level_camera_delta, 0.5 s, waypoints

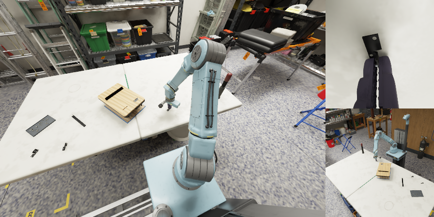R 52 660 541, 0 100 1, -81 -1 59, 4. Base. Camera 676, 0 78 62, 100 0 0

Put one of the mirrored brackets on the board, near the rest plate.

R492458500500506500496
